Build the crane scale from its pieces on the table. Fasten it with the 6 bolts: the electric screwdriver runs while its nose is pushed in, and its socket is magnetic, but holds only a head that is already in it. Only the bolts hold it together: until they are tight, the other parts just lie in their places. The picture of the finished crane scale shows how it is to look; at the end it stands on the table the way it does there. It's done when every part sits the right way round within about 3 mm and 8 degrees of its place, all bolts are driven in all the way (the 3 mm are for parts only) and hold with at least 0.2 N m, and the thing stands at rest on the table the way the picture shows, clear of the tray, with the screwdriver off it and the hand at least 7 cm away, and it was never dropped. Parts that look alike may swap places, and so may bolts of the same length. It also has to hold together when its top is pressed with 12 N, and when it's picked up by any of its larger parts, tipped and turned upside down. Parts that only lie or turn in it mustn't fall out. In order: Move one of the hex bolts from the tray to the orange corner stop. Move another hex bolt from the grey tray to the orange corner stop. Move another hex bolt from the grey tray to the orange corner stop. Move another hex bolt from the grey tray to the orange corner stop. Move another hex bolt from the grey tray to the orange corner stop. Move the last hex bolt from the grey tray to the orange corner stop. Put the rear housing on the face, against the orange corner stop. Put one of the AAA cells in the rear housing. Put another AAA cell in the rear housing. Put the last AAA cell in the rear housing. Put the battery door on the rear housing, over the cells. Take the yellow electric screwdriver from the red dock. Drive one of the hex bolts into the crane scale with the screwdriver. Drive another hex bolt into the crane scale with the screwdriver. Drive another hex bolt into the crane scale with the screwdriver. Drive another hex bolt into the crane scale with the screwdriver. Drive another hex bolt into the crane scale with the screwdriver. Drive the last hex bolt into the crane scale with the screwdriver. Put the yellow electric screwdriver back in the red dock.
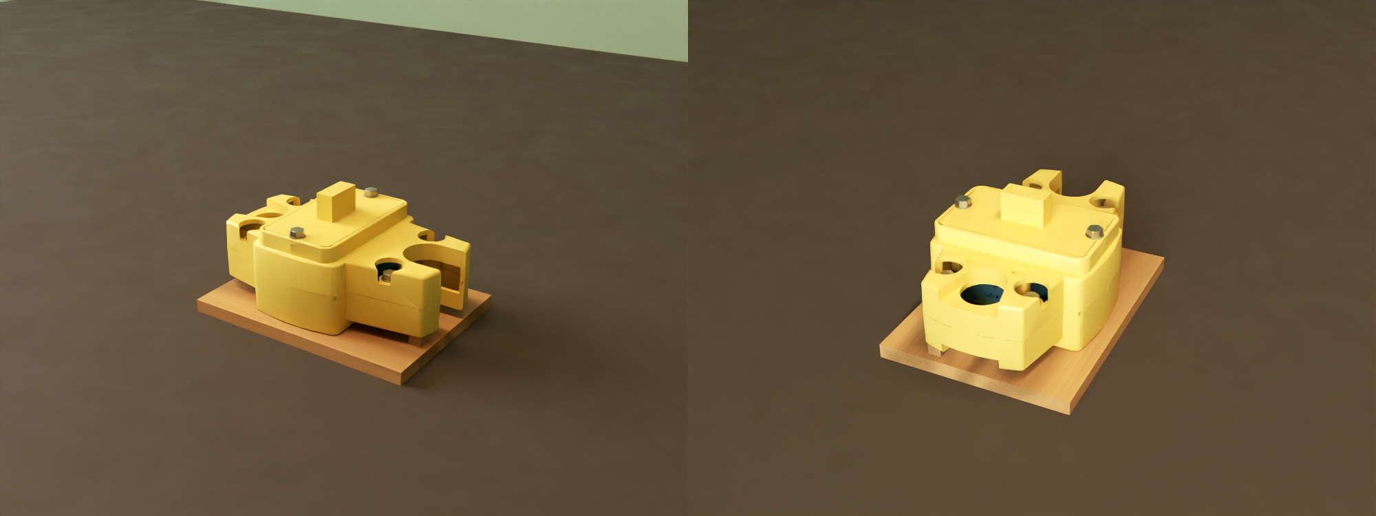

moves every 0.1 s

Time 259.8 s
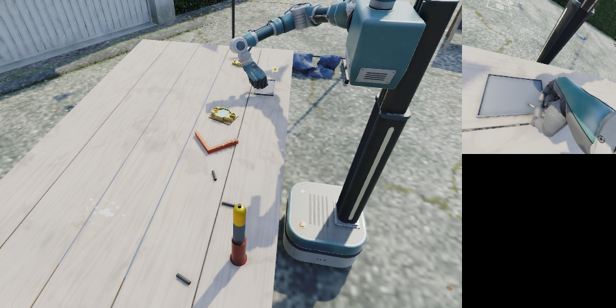C543 R531684573501599517579509440005t517532606i518562608m506544574r491540566l478539559e580612603

R501502500
R502504500
R503505500
R503504501
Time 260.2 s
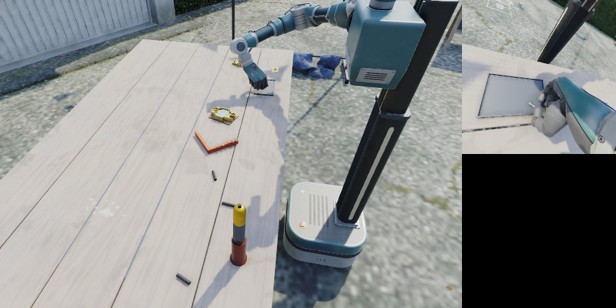C543 R532686573501599517579509440005t517532606i518562608m506544574r491540566l478539559e581612603

R502504502
R502504501
R502505500500499500500
R502504500
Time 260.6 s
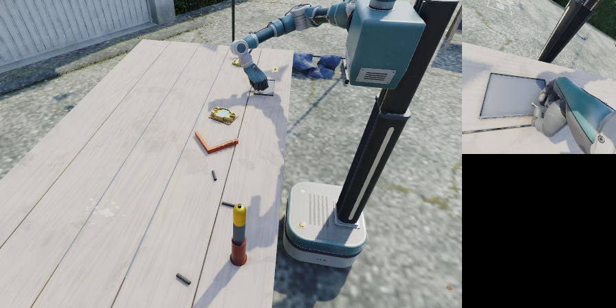C543 R532688574501599517579509440005t517532606i518562608m506544574r491540566l478539559e581613602

R502504500
R502504500
R502505499
R501505499
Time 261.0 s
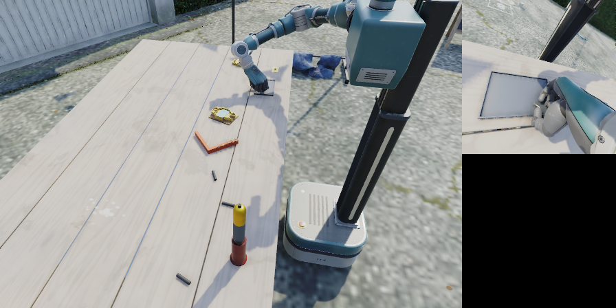C543 R533690574501599517580509440005t517532606i518562608m506544574r491540566l478539559e581613602

R500505499
R501499499
hold
R501499499t500499501
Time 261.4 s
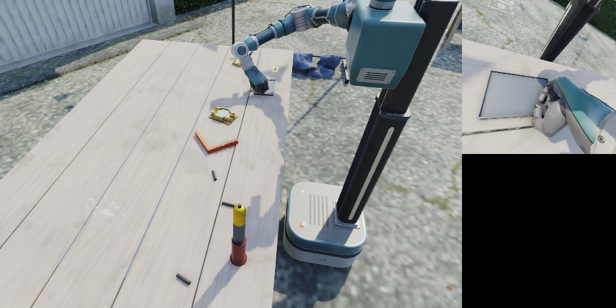C543 R533690574501599517580509440005t517533606i518562608m506544574r491540566l478539559e581614602

hold
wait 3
Rt500505500i501495500
hold
Ri501495500
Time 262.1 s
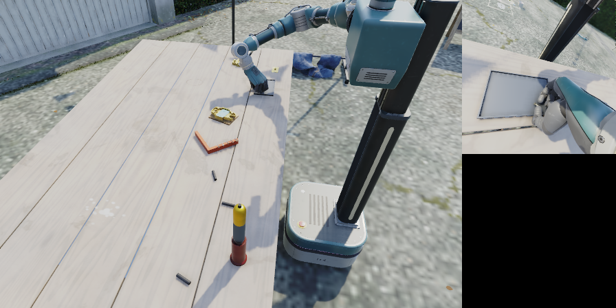C543 R533690574501599517580509440000t518536606i519558608m506544574r491540566l478539559e581614602

Ri500495500
Ri500495500
Rt500501500i500495500
Rt500502500
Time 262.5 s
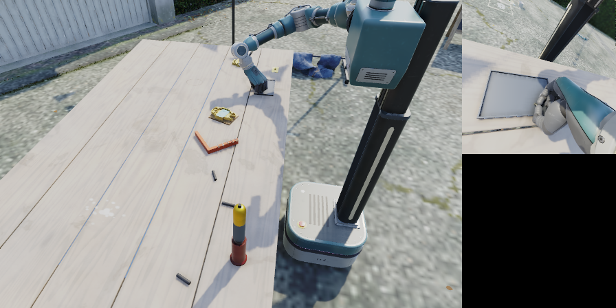C543 R533690574501599517580509440000t518538606i519553608m506544574r491540566l478539559e581614602

Rt500504500i500498499
R500500499t500504500
Rt500501499i500498499
Rm500500498r500500498l500500499
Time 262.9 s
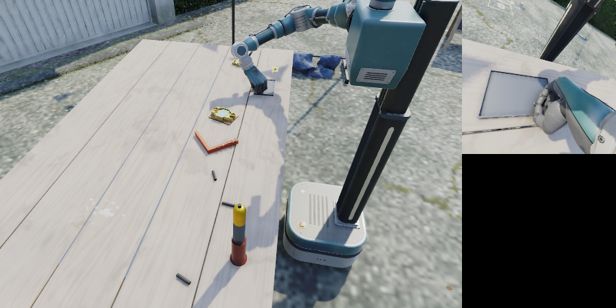C543 R533690574501599517580509440000t517539607i519552608m506544574r491540566l478539559e581614602

R501500499l500500498
Rm500500497r499500497
R501500499l501500498
hold
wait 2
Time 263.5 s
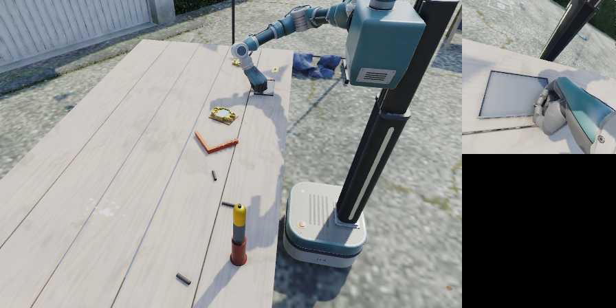C543 R533690574501599517580509440000t517538607i519552608m506544571r490540563l479539557e581614602

hold
hold
R501500499m500500499
hold
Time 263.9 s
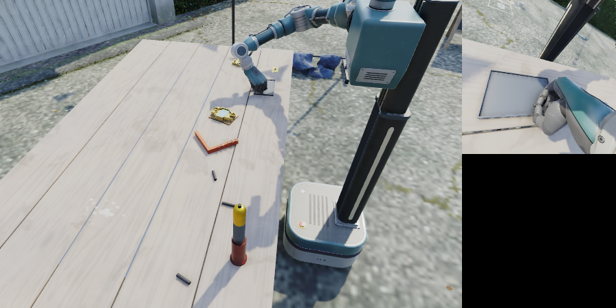C543 R533691574501599517580509440000t517538607i519552608m506544571r490540563l479539557e581614602

R501500499
Rt500502499
hold
hold
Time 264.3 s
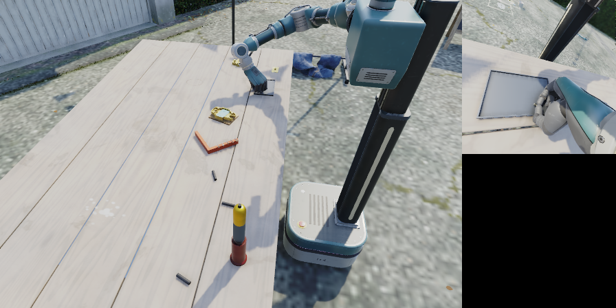C543 R533691574501599517580509440000t517538606i519551608m507544570r490540563l479539557e581614602

hold
hold
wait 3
R501498499
R501496499t501502499
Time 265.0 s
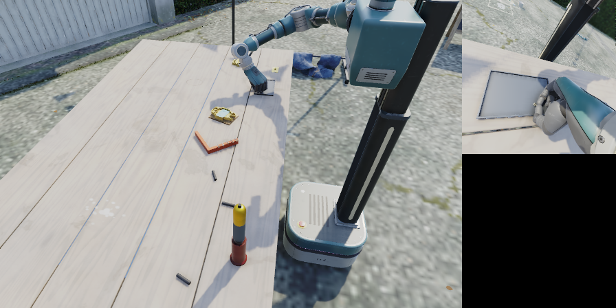C543 R533690574501599517580509440000t517538606i519551608m507544570r490540563l479539557e581614602

R500492499
R500489500
R500487500
R500488499
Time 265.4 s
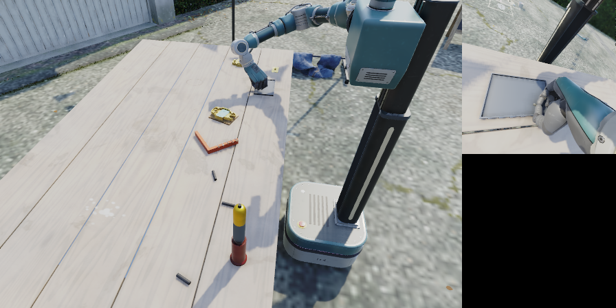C543 R533686574501599517580509440000t518538606i519551608m507544570r490540563l479539557e582613603

R500491498
R500494499
hold
hold
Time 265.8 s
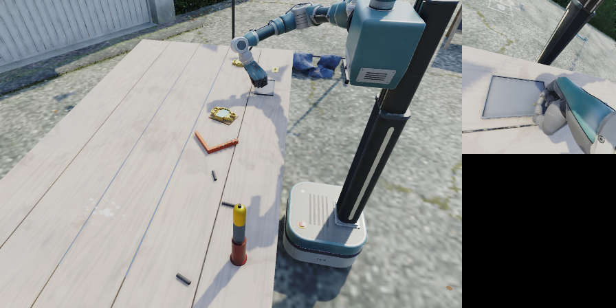C543 R532684574501599517580509440000t518538606i519551608m507544570r490540563l479539557e582612603

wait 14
R501499499
hold
hold
R500498496500501501500
R498496492500504501500
R494492484499508501500
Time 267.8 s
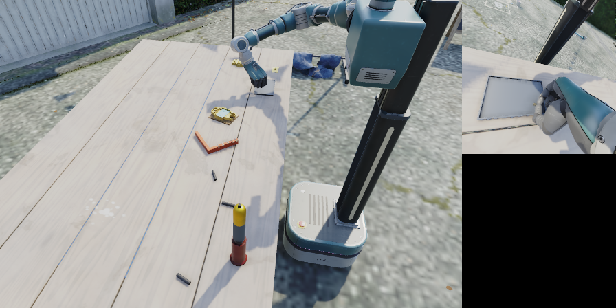C543 R532684572501599517577510437000t518538606i519551608m507544570r490540563l479539557e582612603

R488488475499513501500
R483485466498517502500
R481483460498519502500
R482483459497520502500e490500494
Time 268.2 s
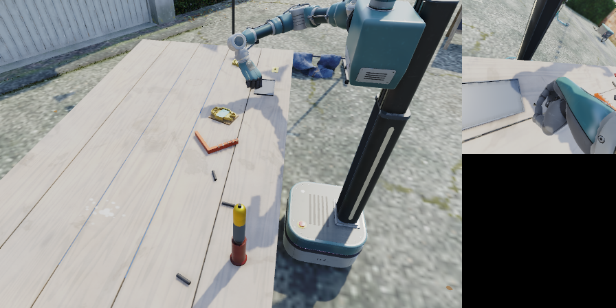C543 R525678559503599514561510421000t518538606i519551608m507544570r490540563l479539557e579613601

R484484459497520503500
R484488460498521503500
R484493459498521503500
R483497459498521503500
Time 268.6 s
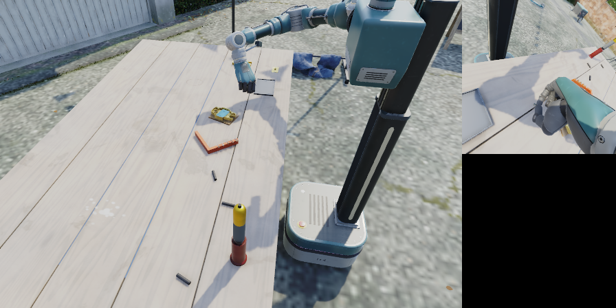C543 R518674543503599510535509407000t518538606i519551608m507544570r490540563l479539557e575613599

R484498459498520504500
R484499460499520504500t500502499e490504492
R484499460499520504500
R483499461499521504500
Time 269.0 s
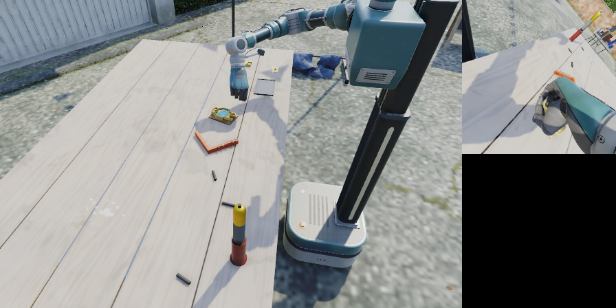C543 R511673527501600509507509401000t518538606i519551608m507544570r490540563l479539557e571616595

R484498460499521504500
R484498461500521504500
R485499461500520503500
R483499460500520504500
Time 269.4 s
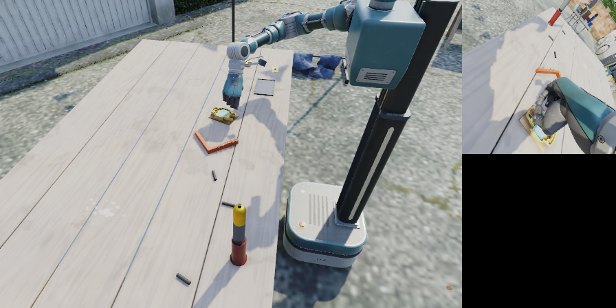C543 R504673511499600509478508403000t518539606i519551608m507544570r490540563l479539557e566618590

R482500459500520504500e480504479
R481500457501521504500
R483501457501521504500
R484502458501521504500
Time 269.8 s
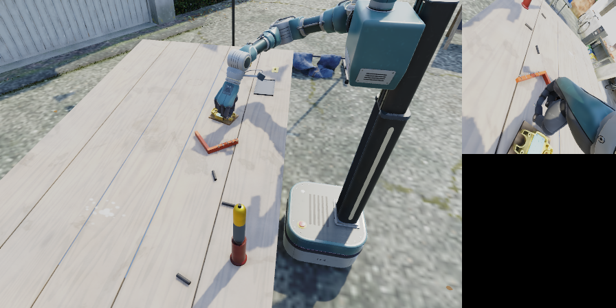C543 R496673495496599510451507413000t518539606i519551608m507544570r490540563l479539557e557620579

R483503460501521503500
R481504461502521503500
R482505462502520503500
R483506462503520504500
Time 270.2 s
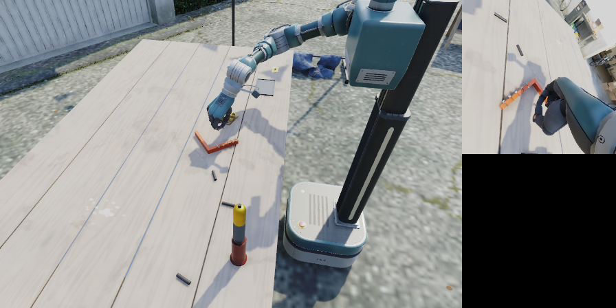C543 R489675480496599513429507430000t518539606i519551608m507544570r490540563l479539557e550624564

R483506461503521503500
R484507462503519503500
R486510469502516502500i500498499e491503456
R491511479502512502500
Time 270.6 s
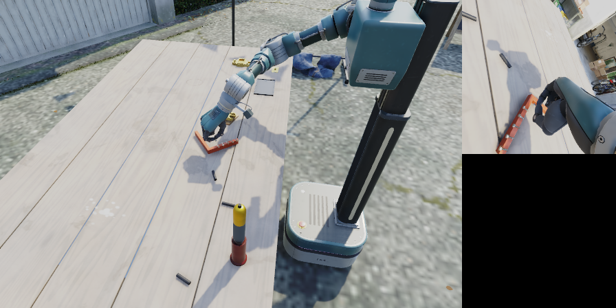C543 R482678466497598517414506450000t518539606i519551608m507544570r490540563l479539557e545627545

R495510489501507501500
R499507495
R500503499500501501500
R501501500
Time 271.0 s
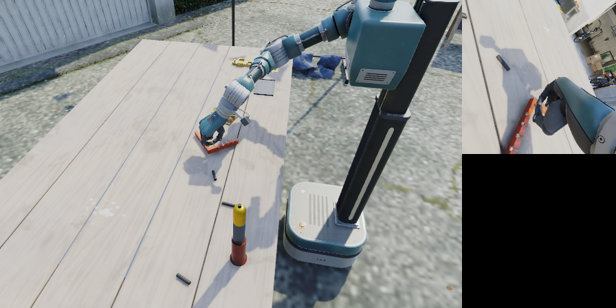C543 R481681464497598518411506454000t518539606i519551608m507544570r490540563l479539557e544628540

hold
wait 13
R501500500
R501503500
R501505500
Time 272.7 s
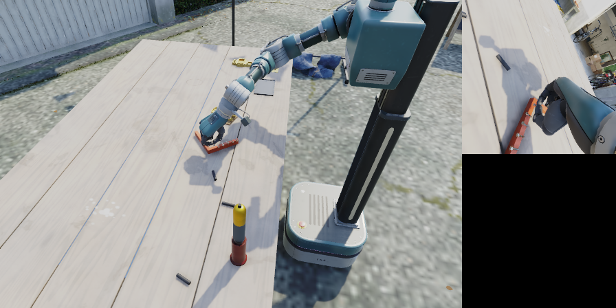C543 R481681464497598518411506454000t518539606i519551608m507544570r490540563l479539557e545628540

R500506500
R500506500
R500506499
R501506499
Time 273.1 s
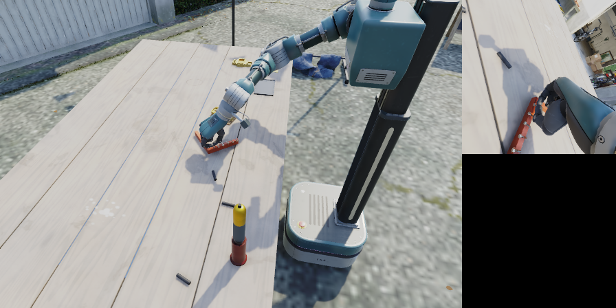C543 R481684464497598518411506454000t518539606i519551608m507544570r490540563l479539557e545629540

R501505499
R501505500
R500505500
R501505499
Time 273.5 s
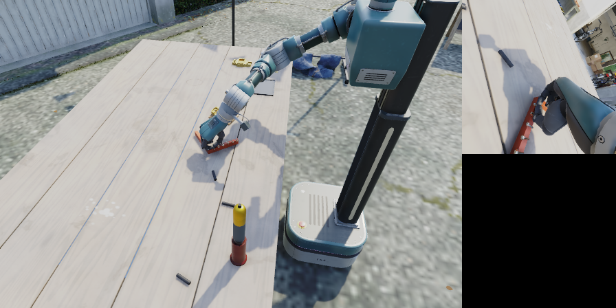C543 R481686464497598518411505454000t518539606i519551608m507544570r490540563l479539557e546630539

R501499500
hold
hold
R501500499
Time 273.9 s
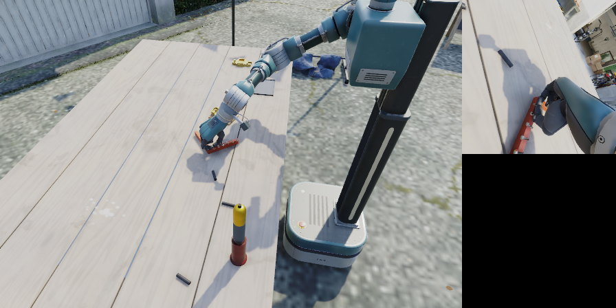C543 R481686464497598518411506454000t518538606i519551608m507544570r490540563l479539557e546630539

hold
hold
hold
R501500500
hold
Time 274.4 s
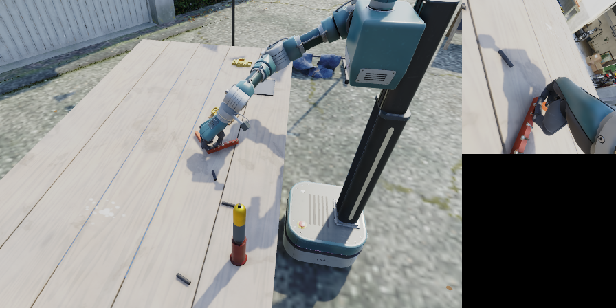C543 R481686464497598518411506454000t518538606i519551608m507544570r490540563l479539557e546630539

R500500501
R500501502
R499501503
R499501503
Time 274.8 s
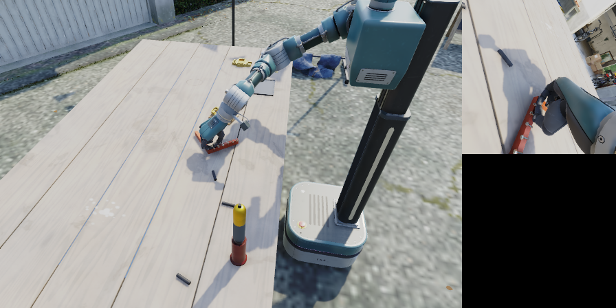C543 R481686465497598518411505454000t518538606i519551608m507544570r490540563l479539557e546630540

hold
hold
hold
hold
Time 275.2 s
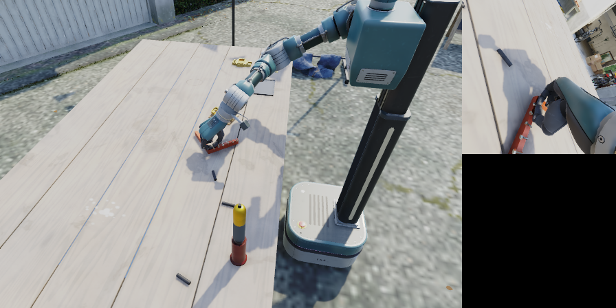C543 R481686465497598518411505454000t518538606i519551608m507544570r490540563l479539557e546630540

hold
Rt500501500i500499500e508514495
Rt500501500i500499500
Rt500499500i500501500
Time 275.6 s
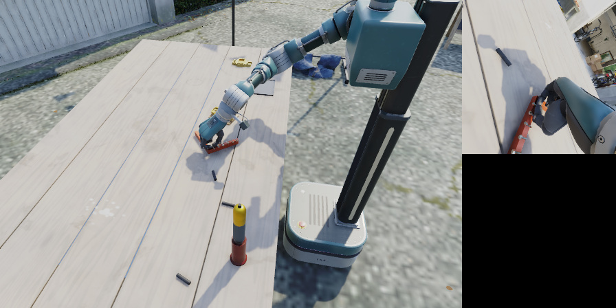C543 R481686465497598518411506454000t518538606i519551608m507544570r490540563l479539557e548634539

Rt500498500i500502500
Rt500497500i500503500
Rt500497500i499504501
Rt500499500i499504501
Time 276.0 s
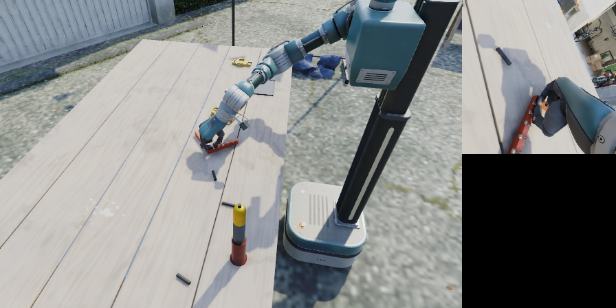C543 R481686466497598518411506454000t518535606i519552607m506544570r490540563l479539557e548634539

Rt500501500i499504502
Ri499504502
hold
Ri499504502
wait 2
Ri499503502
R500499500
R501497500
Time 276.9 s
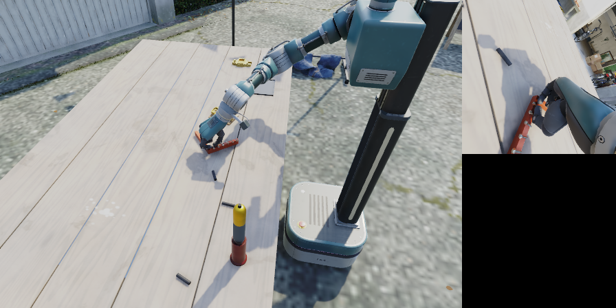C543 R481686466497598518411506454000t518536606i518556609m507544570r490540563l479539557e548634539

R501494501
R502490501i500500501
R505486506498500499500t500496500i500505499m500500502r500500502l500500501
R511483511495499499500t499490501i499510498l500500502
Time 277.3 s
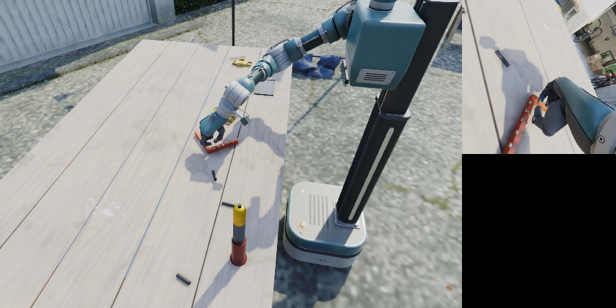C543 R482682467498599516411505454002t518535606i518560609m507544571r490540563l479539557e548633541

R516483517492500499500t499490500i499511498m500500502
R521485520489500498500t499491501m500500503r500500502l500500502
R520489518490500498500t500496500
R514492512493500498500
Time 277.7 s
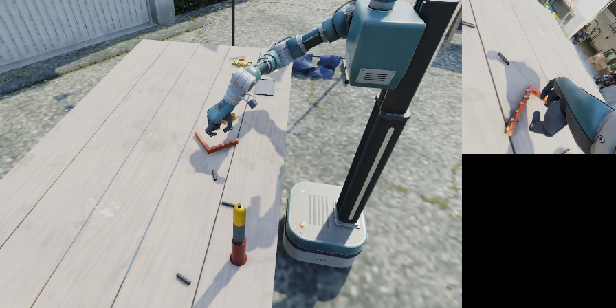C543 R489676474499600503412501453017t517525607i517569608m506543574r490540566l478539560e553635555

R507495505496500499500
R503498501
hold
hold
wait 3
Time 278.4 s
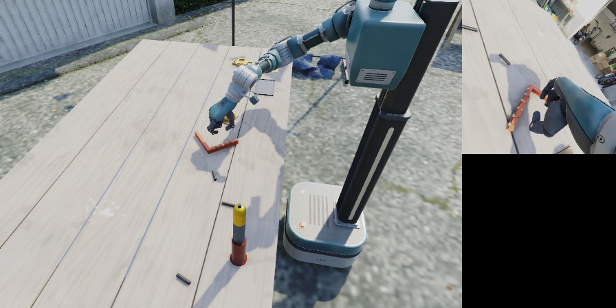C543 R490676475500600501412500453017t517525607i517569608m506544574r490540566l478539560e554636557

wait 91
R501497499
R501494499
R500488498500499500500
R500483497500498500500t500498499i500501500
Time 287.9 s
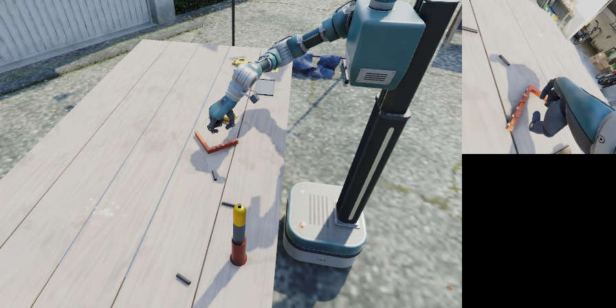C543 R490674475500600501412500453017t517525607i517569608m506544574r490540566l478539560e554635558

R500482496500495500500t499493500i499507500
R501485497500491500500t498489505i498512505
R500490499500487500500t497485512i498516513
R500494500500484500500t498485515i499514516
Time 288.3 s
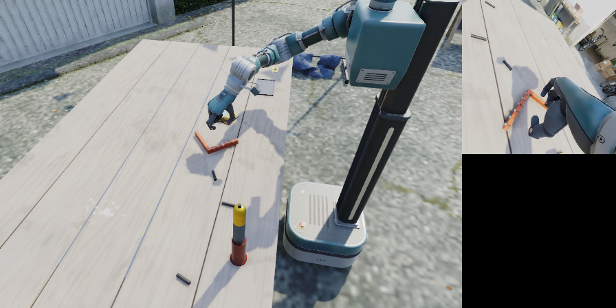C543 R490667474500600501418500443034t516514612i515582614m506544574r490540566l478539560e552632559

R500497500500482500500t500483512i500515511
R501498500500481500500t503486506i500510505
R500498500500480500500t502490502e495489506
R500498499500480500500i500504500
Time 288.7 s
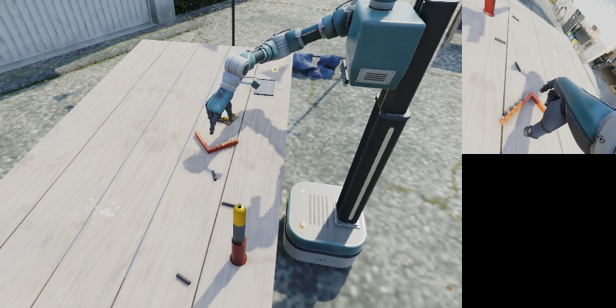C543 R490667474500600501435501424060t517495624i515598625m506544574r490540566l478539560e550628561

R500496499500481500500t498498500
R501496498500481500500
R501496499500482500500
R501497499500483500500
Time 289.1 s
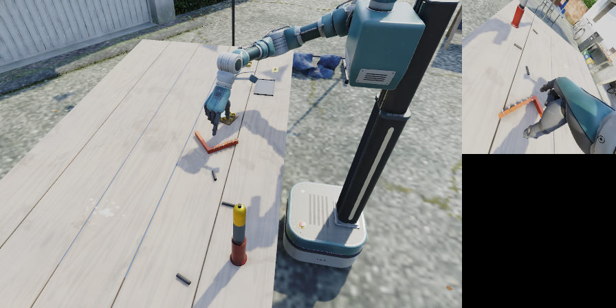C543 R490665474500600501458501409063t515493624i515600625m506544574r490540566l478539560e548625561

R501498499500487500500
R501499499500491499500
R501499499500495499500
R501499499500498500500
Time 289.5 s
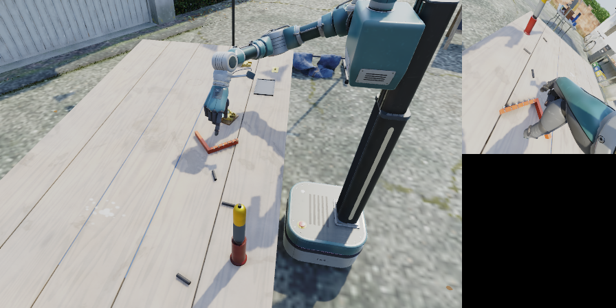C543 R490665474501600500471501404063t515493624i515600625m506544574r490540566l478539560e547624559

hold
hold
hold
B500498500
B500490500
